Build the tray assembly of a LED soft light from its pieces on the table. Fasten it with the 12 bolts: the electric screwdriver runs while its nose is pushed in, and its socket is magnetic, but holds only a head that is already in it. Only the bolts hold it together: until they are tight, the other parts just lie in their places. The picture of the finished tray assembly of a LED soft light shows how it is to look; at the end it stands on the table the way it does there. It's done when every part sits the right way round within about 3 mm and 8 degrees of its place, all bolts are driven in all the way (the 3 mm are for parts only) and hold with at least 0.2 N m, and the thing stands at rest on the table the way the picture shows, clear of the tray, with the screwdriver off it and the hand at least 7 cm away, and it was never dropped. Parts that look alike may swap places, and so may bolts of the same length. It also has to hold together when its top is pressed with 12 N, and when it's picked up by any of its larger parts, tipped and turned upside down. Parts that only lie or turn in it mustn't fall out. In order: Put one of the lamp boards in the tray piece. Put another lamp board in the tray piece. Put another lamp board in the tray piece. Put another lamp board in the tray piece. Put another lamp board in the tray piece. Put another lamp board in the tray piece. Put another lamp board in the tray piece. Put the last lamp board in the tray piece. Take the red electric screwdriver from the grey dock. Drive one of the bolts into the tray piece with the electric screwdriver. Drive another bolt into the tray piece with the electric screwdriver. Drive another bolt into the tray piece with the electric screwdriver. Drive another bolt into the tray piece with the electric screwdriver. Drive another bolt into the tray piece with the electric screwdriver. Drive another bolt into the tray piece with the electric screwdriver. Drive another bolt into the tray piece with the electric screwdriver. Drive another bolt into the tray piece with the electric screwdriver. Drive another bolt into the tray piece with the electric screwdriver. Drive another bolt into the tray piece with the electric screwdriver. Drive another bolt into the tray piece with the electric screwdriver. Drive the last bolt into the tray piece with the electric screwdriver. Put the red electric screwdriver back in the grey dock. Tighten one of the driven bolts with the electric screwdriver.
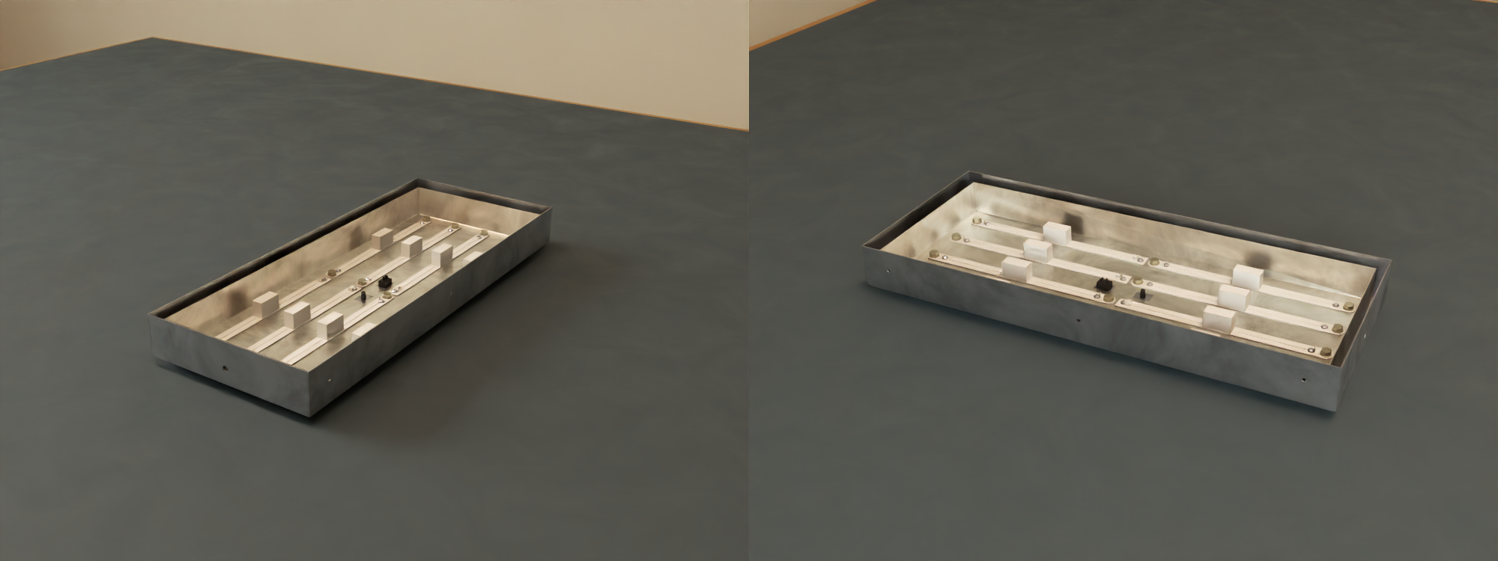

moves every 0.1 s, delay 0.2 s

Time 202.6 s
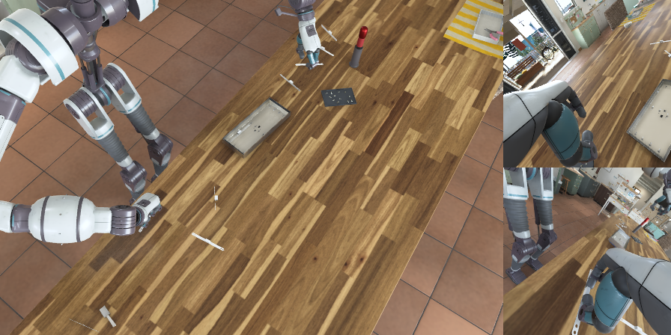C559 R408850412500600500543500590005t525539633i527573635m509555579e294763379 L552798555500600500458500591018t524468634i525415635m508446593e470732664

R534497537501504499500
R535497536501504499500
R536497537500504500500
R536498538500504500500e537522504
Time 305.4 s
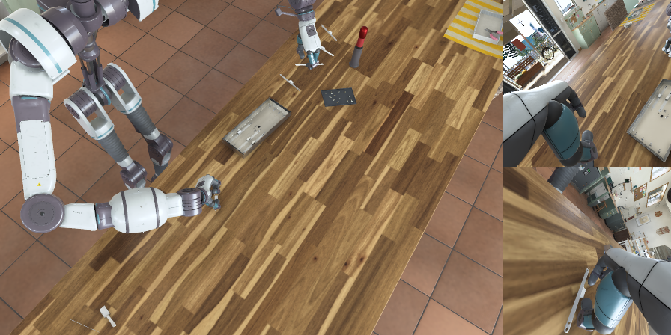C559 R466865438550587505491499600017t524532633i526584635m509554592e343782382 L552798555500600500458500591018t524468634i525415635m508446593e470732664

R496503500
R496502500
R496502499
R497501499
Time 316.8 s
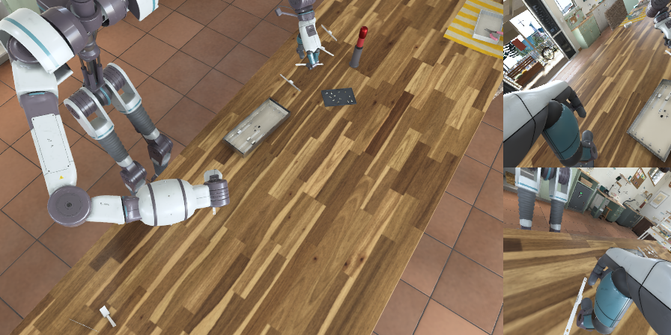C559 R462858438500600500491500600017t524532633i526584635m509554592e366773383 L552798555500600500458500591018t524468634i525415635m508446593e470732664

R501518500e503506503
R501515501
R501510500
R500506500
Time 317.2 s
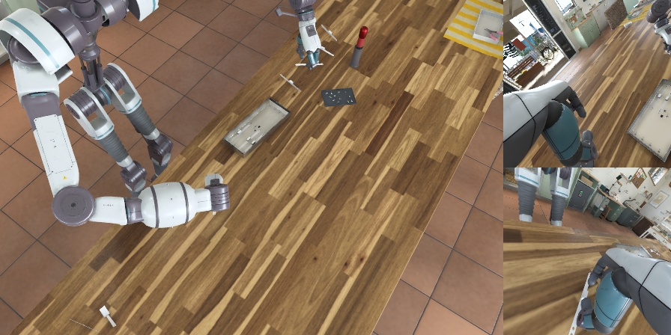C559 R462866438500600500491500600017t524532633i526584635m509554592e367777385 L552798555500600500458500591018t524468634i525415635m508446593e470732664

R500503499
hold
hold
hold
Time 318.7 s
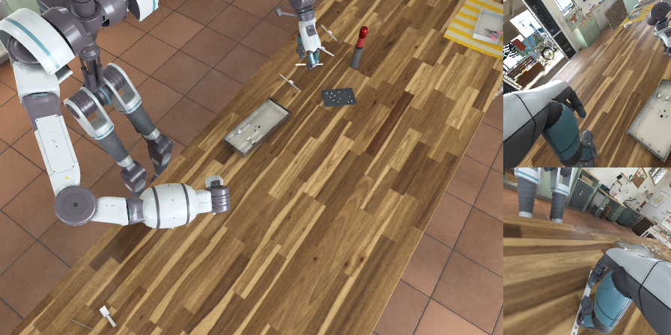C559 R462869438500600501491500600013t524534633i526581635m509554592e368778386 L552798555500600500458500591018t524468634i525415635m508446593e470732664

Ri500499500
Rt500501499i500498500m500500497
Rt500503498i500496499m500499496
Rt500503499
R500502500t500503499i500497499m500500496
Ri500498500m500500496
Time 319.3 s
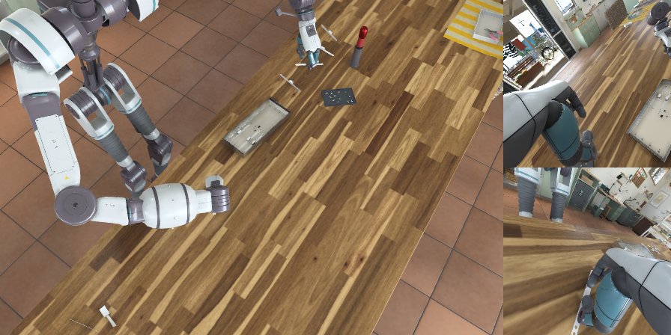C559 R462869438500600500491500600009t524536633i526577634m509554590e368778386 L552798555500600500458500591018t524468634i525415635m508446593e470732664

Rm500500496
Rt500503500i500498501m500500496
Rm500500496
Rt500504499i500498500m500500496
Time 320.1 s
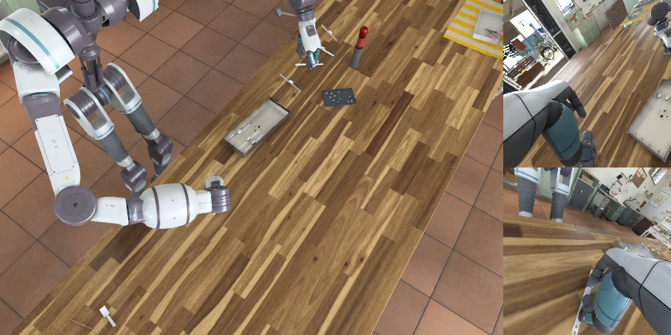C559 R462869438500600501491499600005t524538632i527573634m509554580e368778386 L552798555500600500458500591018t524468634i525415635m508446593e470732664

Rt501504499
R500500500
R500498500
R500491500
R501484499t500504499i500496499
R501477499
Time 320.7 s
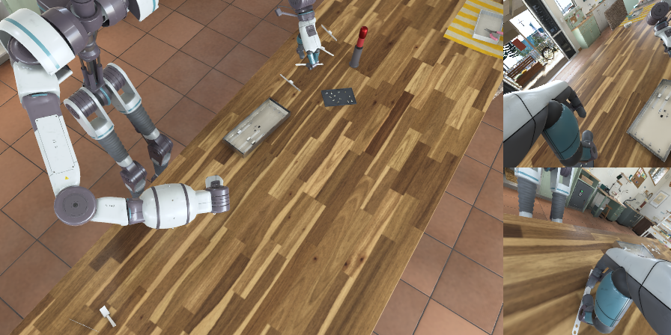C559 R462868438500600501491500600005t524539633i527574635m509556579e368778386 L552798555500600500458500591018t524468634i525415635m508446593e470732664

R500476501
R500480501i501496498
R500487500
R500494499500500501500
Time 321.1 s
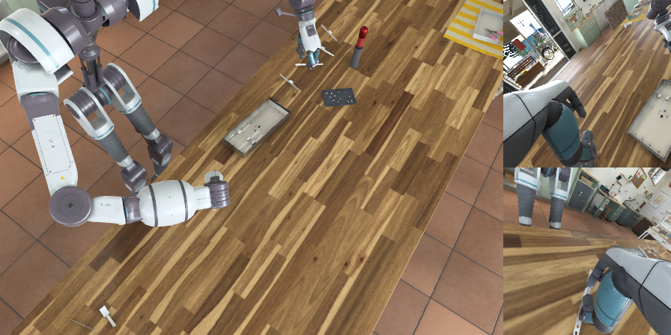C559 R463859438501600500491500600005t524539633i527573635m509556579e367775384 L552797555500600500458500591018t524468634i525415635m508446593e470731664

hold
hold
hold
hold
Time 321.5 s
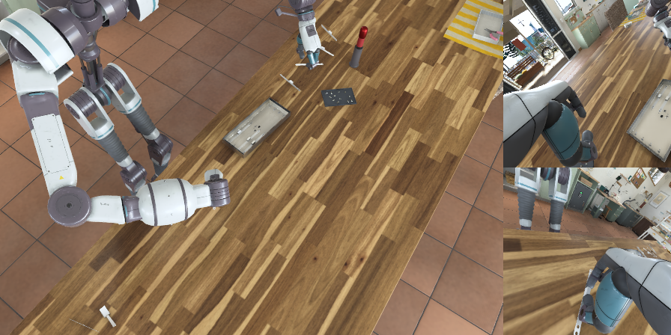C559 R463857438500600500491500600005t524539633i527573635m509556579e366774383 L552798555500600500458500591018t524468634i525415635m508446593e470732664

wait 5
Rt501504499
hold
hold
hold
hold
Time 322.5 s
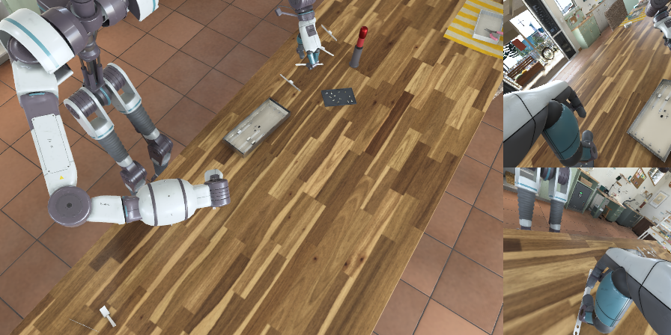C559 R463857438500600500491500600005t524539633i527573635m509556579e366774383 L552798555500600500458500591018t524468634i525415635m508446593e470732664

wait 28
Rt502504498
hold
hold
hold
Rt500504499
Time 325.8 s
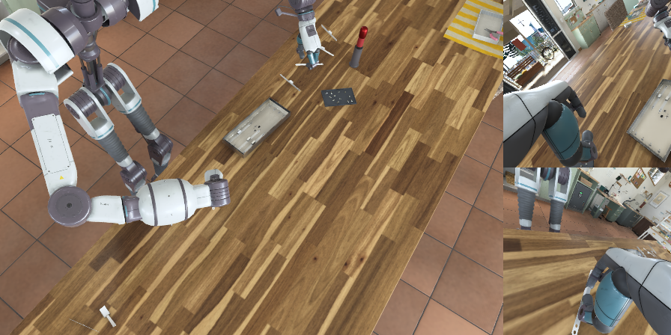C559 R463857438500600500491500600005t525539633i527573635m509556579e366774383 L552798555500600500458500591018t524468634i525415635m508446593e470732664

hold
hold
hold
hold
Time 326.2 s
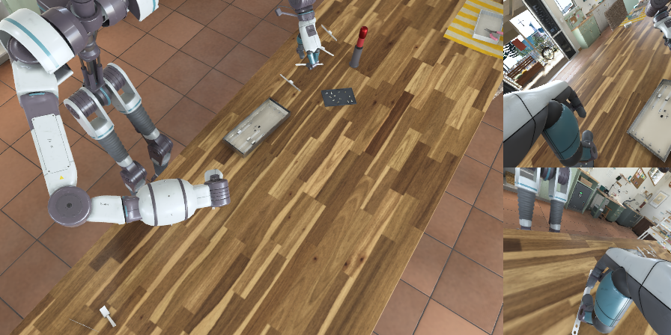C559 R463857438500600500491500600005t525539633i527573635m509556579e366774383 L552798555500600500458500591018t524468634i525415635m508446593e470732664

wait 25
R500497502
R501492504e503494498
R506487512
R513484525500501500500
R518486538500503500500
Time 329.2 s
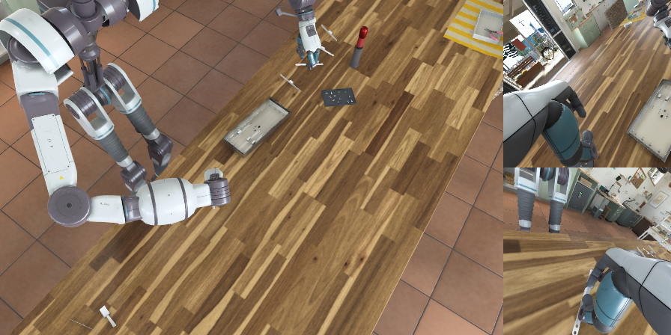C559 R463855439500600500491500600005t524539633i527573635m509556579e367773383 L552798555500600500458500591018t524468634i525415635m508446593e470732664

R521489543500506500500e522501509
R522492544500509500500
R522492546500511500500
R522495547501513499500e520505512
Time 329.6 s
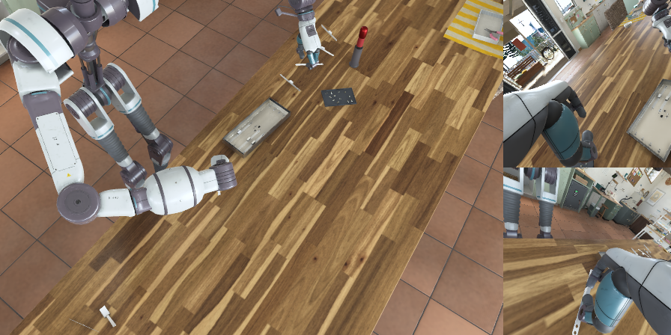C559 R469850452500600500495500600005t524539633i527573635m509556579e374772385 L552798555500600500458500591018t524468634i525415635m508446593e470732664

R522497547501515499500
R522499547500515499500
R522500548500515499500
R522500549500515499500e523506518
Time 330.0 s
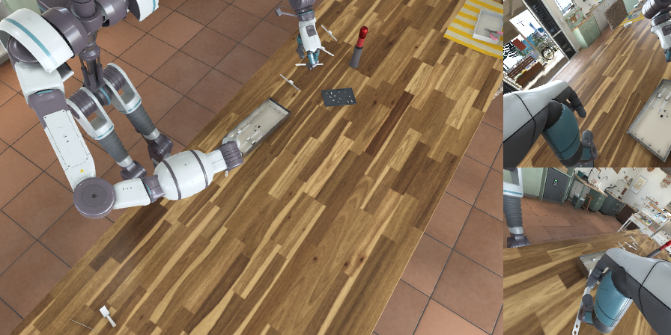C559 R478847471499600500514500599005t524539633i527573635m509556579e384774391 L552798555500600500458500591018t524468634i525415635m508446593e470732664

R521499549501515499500
R521498548501515499500
R520501548500515499500
R521503548500515499500e525508525
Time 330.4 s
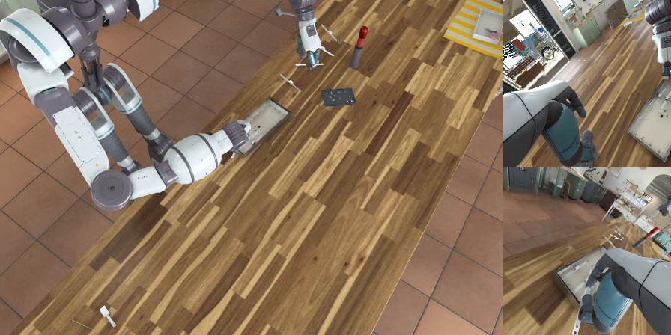C559 R488847492499600500534501594005t524539633i527573635m509556579e394777399 L552797555500600500458500591018t524468634i525415635m508446593e470732664

R522504548500515498500
R522505547500515498500
R522506548500514499500
R522508548500511499500
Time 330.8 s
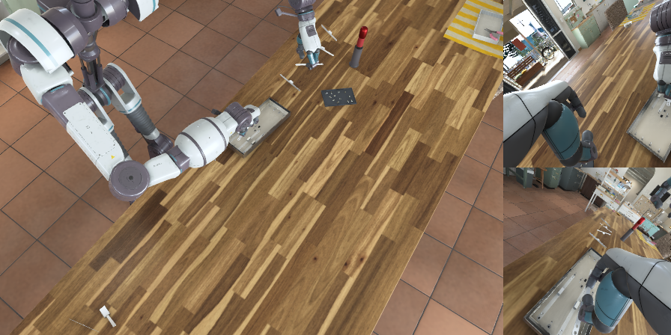C559 R496848511499600500554501584005t524539633i527573635m509556579e405780410 L552798555500600500458500591018t524468634i525415635m508446593e470732664

R522510548500509499500e523513541
R520515542500506498500
R517521535499504498500
R510526524
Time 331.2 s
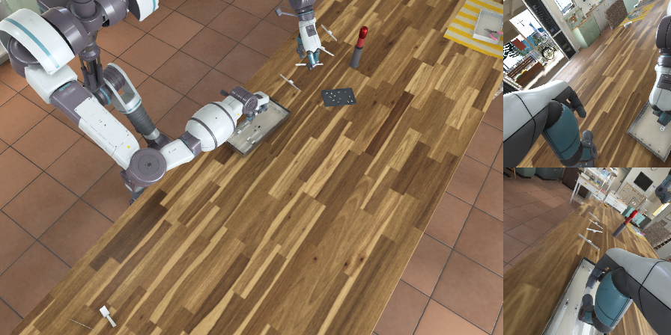C559 R505851531498600500567501574005t524539633i527573635m509556579e415786426 L552798555500600500458500591018t524468634i525415635m508446593e470732664

R504527511
R500523501
R499516497
R501507497
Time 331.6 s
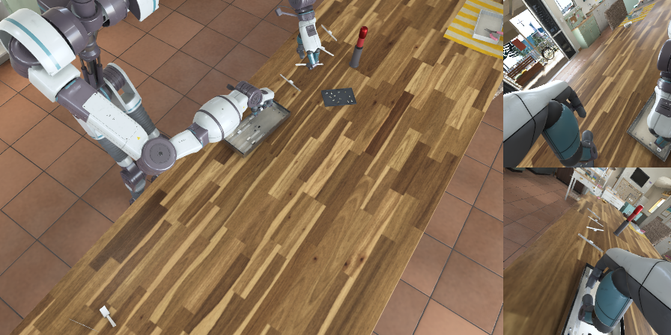C559 R510860542499600500569501572005t524539633i527573635m509556579e418791438 L552798555500600500458500591018t524468634i525415635m508446593e470732664

R501504499
hold
hold
hold
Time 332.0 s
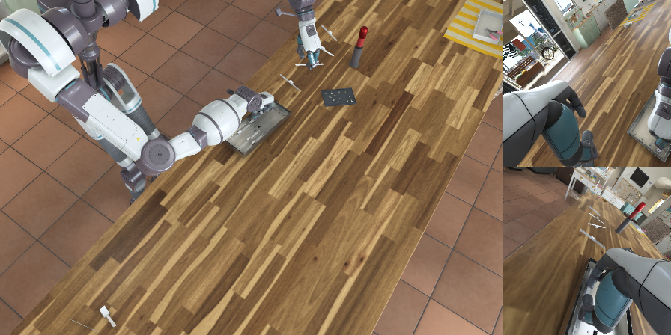C559 R510865541500600500569500572005t524539633i527573635m509556579e417793439 L552797555500600500458500591018t524468634i525415635m508446593e470731664

hold
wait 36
Ri501496498
hold
hold
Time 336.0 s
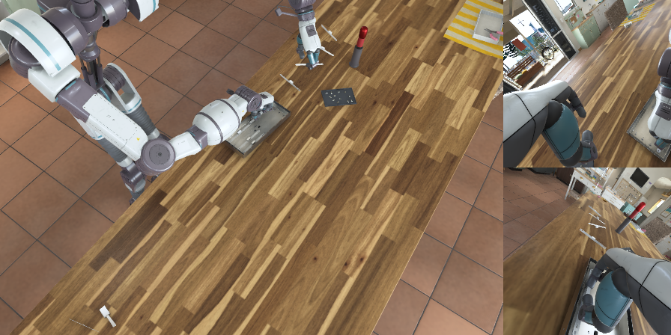C559 R510865542500600500569500572005t524539633i527573635m509556579e417793439 L552798555500600500458500591018t524468634i525415635m508446593e470731664

hold
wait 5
Ri500496498
hold
hold
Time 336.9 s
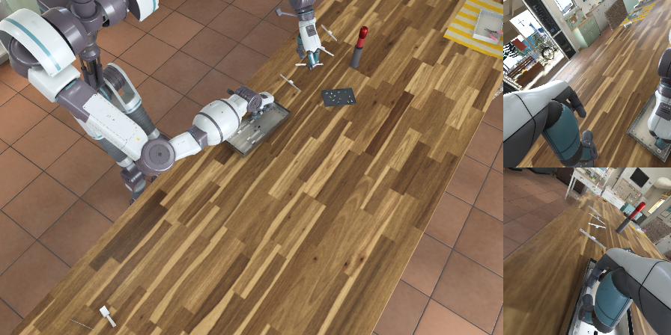C559 R510865542500600500569500572005t524539633i528573635m509556579e417793439 L552798555500600500458500591018t524468634i525415635m508446593e470731664

hold
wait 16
R500501500501500500500
R500502500
R500503500
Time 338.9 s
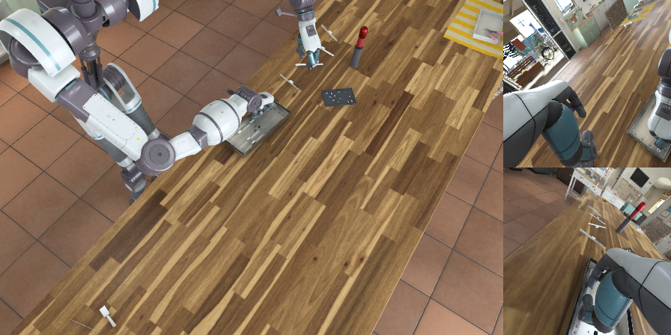C559 R510865542500600500569500572005t524539633i527573634m509556579e417793439 L552798555500600500458500591018t524468634i525415635m508446593e470731664

R500503501
R500503501
R500503500
hold
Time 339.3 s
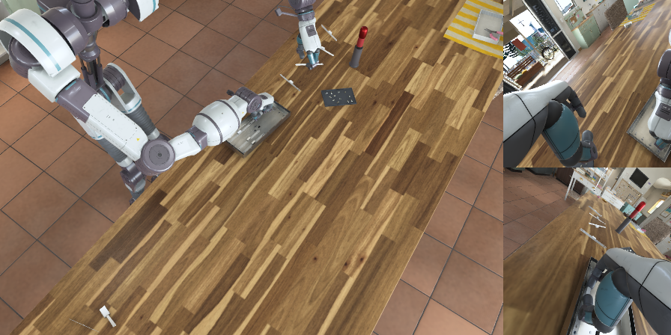C559 R510866542500600501570500572005t524539633i527573634m509556579e417794439 L552798555500600500458500591018t524468634i525415635m508446593e470731664

R500503500
R500504499
R499504499
R500500500
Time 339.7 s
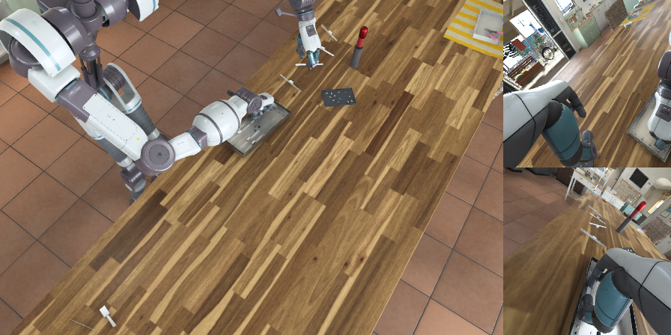C559 R510867542500600501569499572005t524539633i527573634m509556579e417794440 L552798555500600500458500591018t524468634i525415635m508446593e470731664

hold
hold
hold
hold
hold
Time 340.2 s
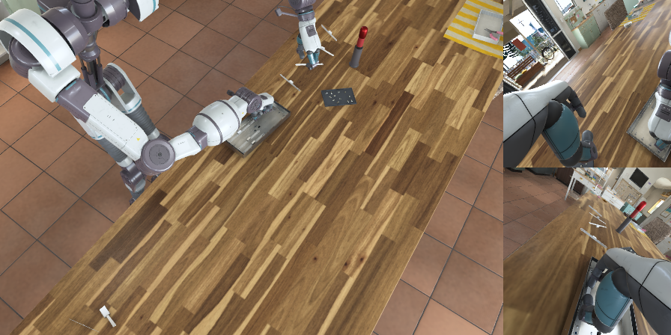C559 R510867542500600501569500572005t524539633i527573634m509556579e417795440 L552798555500600500458500591018t524468634i525415635m508446593e470732664

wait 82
Rt500504499
hold
hold
hold
hold
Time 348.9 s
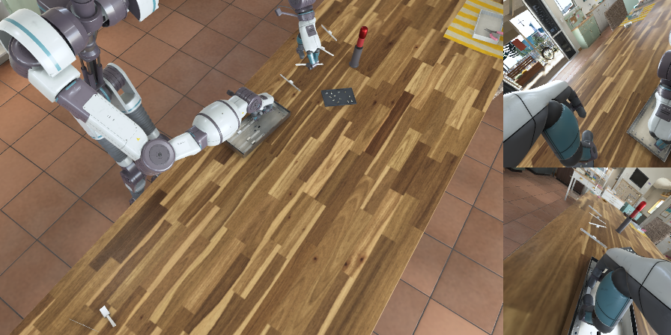C559 R510867542500600501569499572005t524539633i527573634m509556579e417794440 L552798555500600500458500591018t524468634i525415635m508446593e470731664

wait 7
R500501499t500502499i500497499
Rt500501500i500499500
Rt500499500i500501500
hold
Rt500499500i500501500
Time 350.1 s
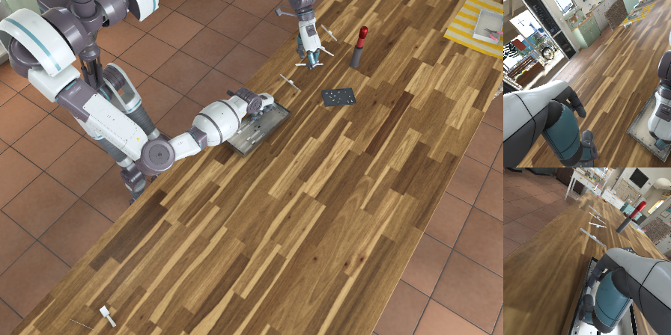C559 R510867542500600501569499572005t524539633i527573635m509556579e417795440 L552798555500600500458500591018t524468634i525415635m508446593e470731664

Rt500498500i500501500
Rt500495500i499504500
Rt500490501i498511500m500499506
R500500500t500490502i498512500m500498509
Rt500492501i498511501m500498509
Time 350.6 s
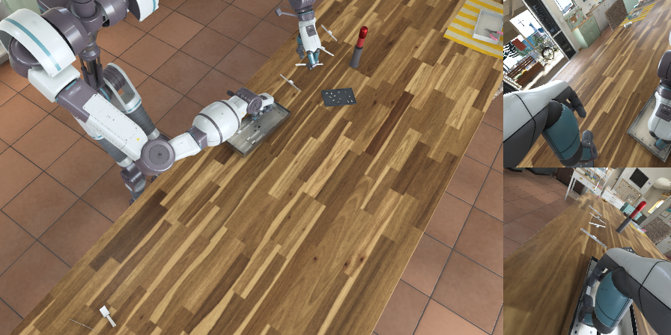C559 R510867542500600500570500572010t524536633i527576634m509556579e416795439 L552798555500600500458500591018t524468634i525415635m508446593e470732664

Ri499507501m500500507
Rt501501500i500500501m500500506
Rt500503499i500498500m500500503
R500501500t501506499i501496500m500500498
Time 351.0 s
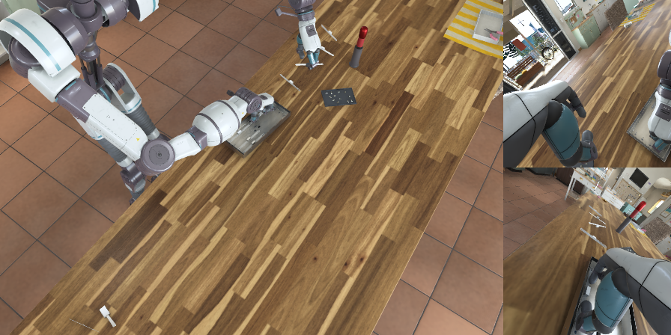C559 R510866542500600501569499572024t524527634i525588634m509554590e417794439 L552798555500600500458500591018t524468634i525415635m508446593e470731664

Ri500496499m500499496
Rt500503499m500500496
R500498500t500502499i500498500m500500496
R500491500i500498500m500500496
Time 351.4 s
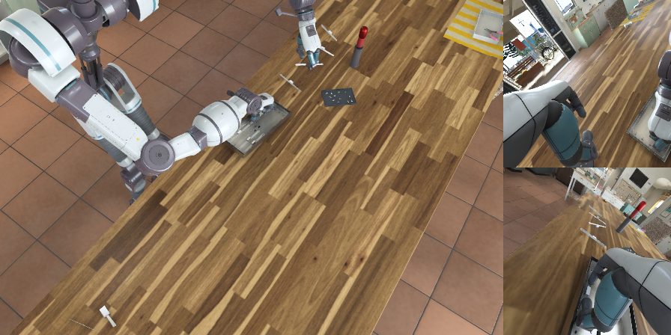C559 R510867542500600501570499572016t525532633i526584634m509554589e416795439 L552798555500600500458500591018t524468634i525415635m508446593e470732664

R499480500t500502500i500498500m500500496
R498468500t500498501i500502501m500500507
R497458499m500501508
R497452496e507479485
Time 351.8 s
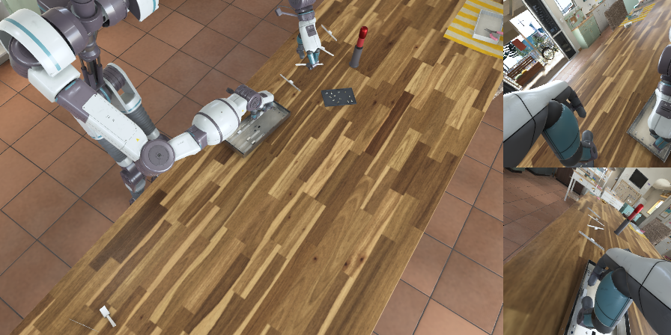C559 R510861541500600501570499572013t525534632i526582634m509554584e417793438 L552798555500600500458500591018t524468634i525415635m508446593e470731664

R496449492
R492450487500501501500
R489451483500502501500
R488453479500503501500e496478474
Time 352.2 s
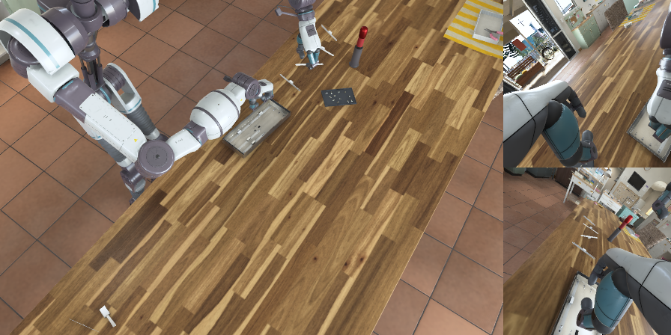C559 R508841539501600500570499572017t524532633i526585635m509555593e419786432 L552798555500600500458500591018t524468634i525415635m508446593e470731664

R486456476500503501500
R484459472500503501500
R481464469500504501500
R479467465500505501500
